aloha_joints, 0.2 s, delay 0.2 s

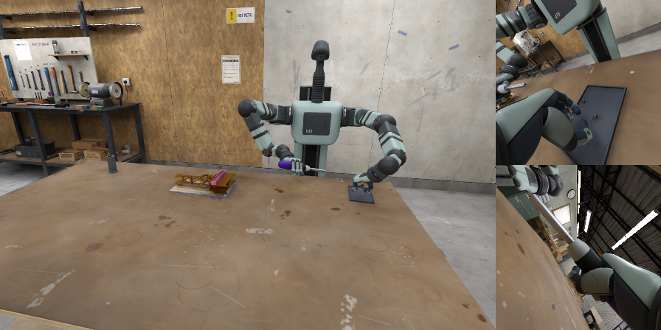R joints 112 30 20 122 -59 56 -106, 555 -105 89, 71 11 -69, 61 38 69, 0, tips 29 53 87, 16 30 59, 5 30 58, -8 27 53. L joints 99 13 23 43 -36 -96 -88, 513 173 25, -23 13 -96, 64 77 -6, 5, tips 15 -27 90, 15 -52 91, 6 -36 62, -8 -34 55. Torso joints 599. Base. Camera 1618 -159 526, -93 -14 -34, -14 99 0
[1.724, 0.229, 0.399, 0.750, -0.637, -1.681, -1.540, 0.06, 0.015, -0.027, 0.090, 0.015, -0.052, 0.091, 0.006, -0.036, 0.062, -0.008, -0.034, 0.055, 1.950, 0.522, 0.358, 2.128, -1.029, 0.985, -1.851, 0.00, 0.029, 0.053, 0.087, 0.016, 0.030, 0.059, 0.005, 0.030, 0.058, -0.008, 0.027, 0.053, 0.599, 0.000, 0.000, 0.000]

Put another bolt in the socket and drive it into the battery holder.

[1.745, 0.223, 0.328, 0.811, -0.707, -1.637, -1.544, 0.07, 0.015, -0.026, 0.090, 0.015, -0.052, 0.091, 0.005, -0.037, 0.061, -0.008, -0.034, 0.054, 1.955, 0.524, 0.357, 2.133, -1.021, 0.986, -1.844, 0.00, 0.029, 0.055, 0.086, 0.017, 0.038, 0.047, 0.005, 0.038, 0.047, -0.008, 0.037, 0.046, 0.599, 0.000, 0.000, 0.000]
